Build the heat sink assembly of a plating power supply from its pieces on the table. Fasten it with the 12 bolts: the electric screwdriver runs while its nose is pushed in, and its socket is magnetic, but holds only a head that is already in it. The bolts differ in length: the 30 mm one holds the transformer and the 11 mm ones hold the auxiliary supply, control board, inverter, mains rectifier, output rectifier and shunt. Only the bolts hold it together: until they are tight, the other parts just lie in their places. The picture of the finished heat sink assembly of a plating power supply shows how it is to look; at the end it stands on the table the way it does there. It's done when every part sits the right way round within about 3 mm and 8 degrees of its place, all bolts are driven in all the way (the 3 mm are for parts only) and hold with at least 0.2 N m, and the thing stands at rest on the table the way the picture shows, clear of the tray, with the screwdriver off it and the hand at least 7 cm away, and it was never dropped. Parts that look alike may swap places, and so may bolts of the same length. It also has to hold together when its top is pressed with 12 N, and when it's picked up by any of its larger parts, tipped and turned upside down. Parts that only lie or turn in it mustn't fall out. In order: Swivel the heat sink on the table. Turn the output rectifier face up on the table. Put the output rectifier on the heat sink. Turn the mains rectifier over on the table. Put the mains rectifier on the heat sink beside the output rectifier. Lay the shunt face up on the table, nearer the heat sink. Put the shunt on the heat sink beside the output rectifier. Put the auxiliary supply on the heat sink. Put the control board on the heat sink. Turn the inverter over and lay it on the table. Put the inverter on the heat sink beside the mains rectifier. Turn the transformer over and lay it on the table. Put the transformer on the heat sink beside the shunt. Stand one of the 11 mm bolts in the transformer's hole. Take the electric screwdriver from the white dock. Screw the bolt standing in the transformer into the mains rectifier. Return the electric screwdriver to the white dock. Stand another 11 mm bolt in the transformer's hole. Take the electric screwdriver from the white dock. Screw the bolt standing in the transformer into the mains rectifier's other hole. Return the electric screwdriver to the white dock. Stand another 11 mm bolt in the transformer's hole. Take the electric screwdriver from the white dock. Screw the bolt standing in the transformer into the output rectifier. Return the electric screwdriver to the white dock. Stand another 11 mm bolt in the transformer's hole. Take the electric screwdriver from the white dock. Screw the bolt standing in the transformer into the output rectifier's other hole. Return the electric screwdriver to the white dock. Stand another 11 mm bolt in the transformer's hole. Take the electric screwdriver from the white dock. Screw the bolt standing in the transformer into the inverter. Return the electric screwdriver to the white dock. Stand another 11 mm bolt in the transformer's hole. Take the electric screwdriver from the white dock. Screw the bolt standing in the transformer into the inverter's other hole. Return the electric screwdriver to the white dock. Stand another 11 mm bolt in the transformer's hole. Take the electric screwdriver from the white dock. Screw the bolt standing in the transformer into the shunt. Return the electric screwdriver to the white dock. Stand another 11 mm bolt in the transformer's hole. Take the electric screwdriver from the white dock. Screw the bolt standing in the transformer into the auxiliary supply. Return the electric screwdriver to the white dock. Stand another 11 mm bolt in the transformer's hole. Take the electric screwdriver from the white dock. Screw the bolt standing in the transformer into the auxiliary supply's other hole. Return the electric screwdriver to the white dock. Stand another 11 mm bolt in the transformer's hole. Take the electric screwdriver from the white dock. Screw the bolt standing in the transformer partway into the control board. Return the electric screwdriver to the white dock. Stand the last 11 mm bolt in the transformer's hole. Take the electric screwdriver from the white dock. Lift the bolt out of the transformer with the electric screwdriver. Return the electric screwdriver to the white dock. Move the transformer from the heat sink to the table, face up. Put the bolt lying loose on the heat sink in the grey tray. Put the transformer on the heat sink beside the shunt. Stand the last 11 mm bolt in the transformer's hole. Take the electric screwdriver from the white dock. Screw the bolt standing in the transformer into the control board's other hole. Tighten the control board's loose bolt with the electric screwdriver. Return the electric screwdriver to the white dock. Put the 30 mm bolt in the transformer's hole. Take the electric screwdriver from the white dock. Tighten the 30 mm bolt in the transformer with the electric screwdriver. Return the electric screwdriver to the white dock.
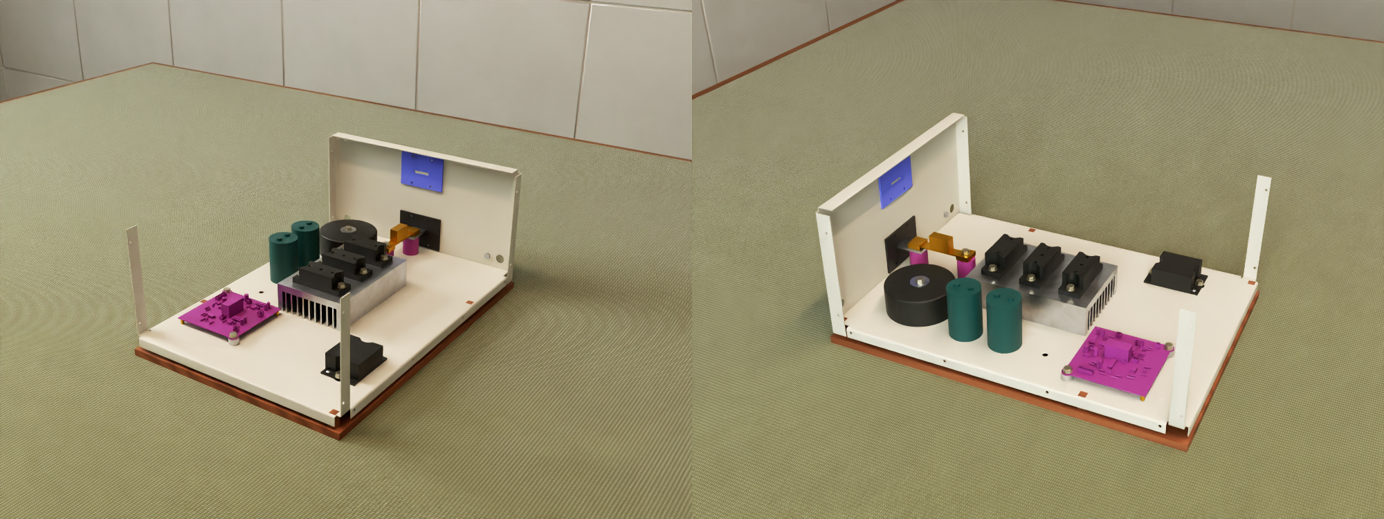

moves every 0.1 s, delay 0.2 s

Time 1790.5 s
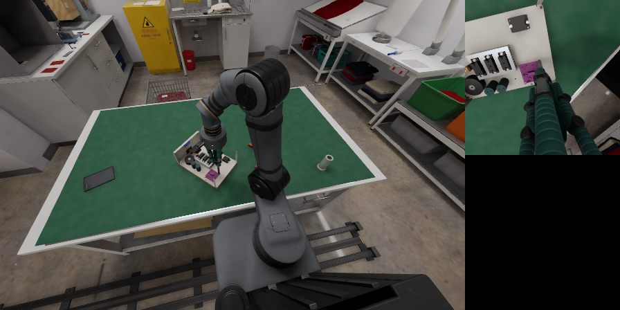C553 R484653359501600500600499495030e516542327

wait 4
R500501500
R500502500
R500503500
hold
R500503500
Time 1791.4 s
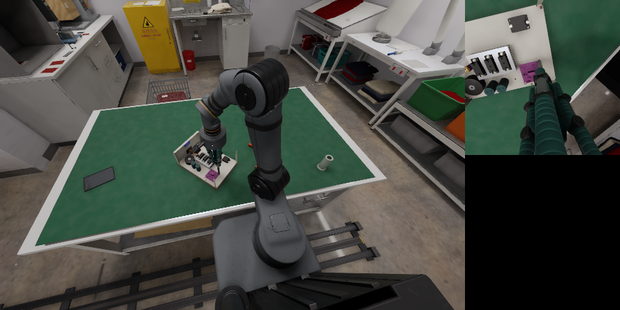C553 R484653359501600500600499495030e516542327

hold
hold
hold
R500503500
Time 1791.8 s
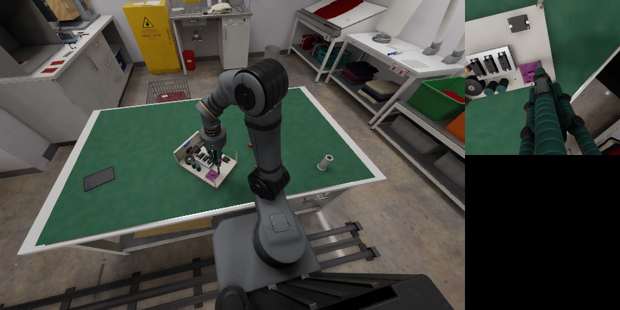C553 R484653359501600500600499495030e515542327

hold
hold
hold
R500503500
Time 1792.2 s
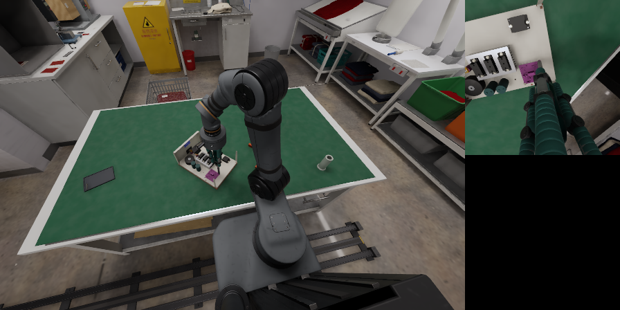C553 R484653359501600500600499494030e515542327

hold
hold
hold
R500503500
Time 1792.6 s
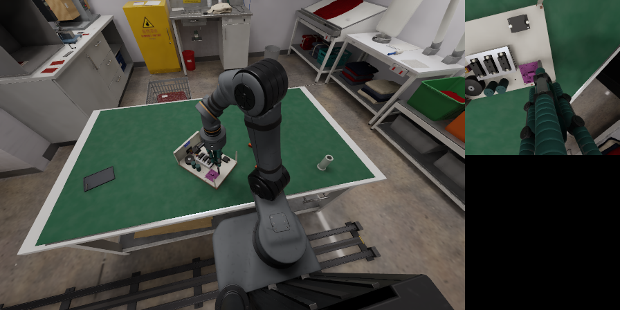C553 R484653359501600500600499495030e515542328

hold
hold
R500503500
hold
